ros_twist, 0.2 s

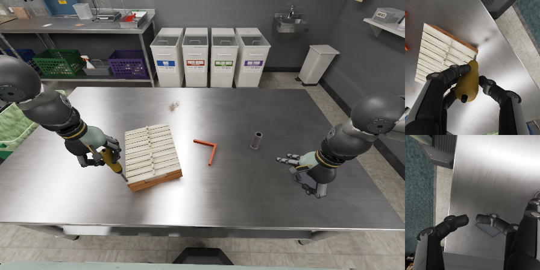R 370 -325 193, 0 0 -100, 95 31 0, 12, tips 0 -16 129, 23 101 131, 0 14 131, -23 103 129. L 415 324 256, 9 -5 -99, -69 72 -10, 30, tips 0 18 143, 23 -12 144, 0 -29 146, -23 -14 145. Base. Camera 131 1 702, 66 1 -75, 2 -100 0

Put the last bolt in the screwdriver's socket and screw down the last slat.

right_twist: {linear: {x: 0.000, y: 0.000, z: 0.000}, angular: {x: 0.00, y: 0.00, z: 0.00}}
right_gripper: {position: 0.012}
right_thumb: {thumb_x: 0.000, thumb_y: 0.000, thumb_z: 0.000}
right_index: {index_x: 0.000, index_y: 0.000, index_z: 0.000}
right_middle: {middle_x: 0.000, middle_y: 0.000, middle_z: 0.000}
right_ring: {ring_x: 0.000, ring_y: 0.000, ring_z: 0.000}
left_twist: {linear: {x: 0.000, y: 0.000, z: 0.000}, angular: {x: 0.00, y: 0.00, z: 0.00}}
left_gripper: {position: 0.015}
left_thumb: {thumb_x: 0.000, thumb_y: 0.000, thumb_z: 0.000}
left_index: {index_x: 0.000, index_y: 0.000, index_z: 0.000}
left_middle: {middle_x: 0.000, middle_y: 0.000, middle_z: 0.000}
left_ring: {ring_x: 0.000, ring_y: 0.000, ring_z: 0.000}
cmd_vel: {linear: {x: 0.000, y: 0.000}, angular: {z: 0.00}}
